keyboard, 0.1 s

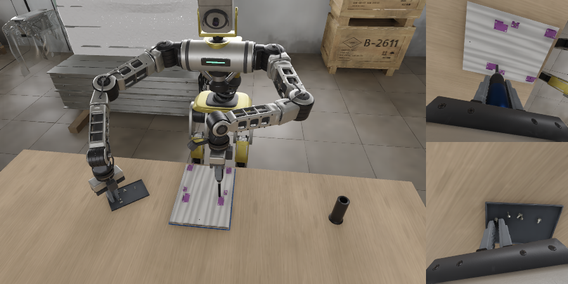R -404 815 674, -1 100 0, 70 1 71, 9. L 2 682 665, 0 100 0, 13 0 99, 31. Base. Camera 1590, -2 63 77, 100 3 0

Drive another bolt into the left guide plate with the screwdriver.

R> z10 L> f1 x30
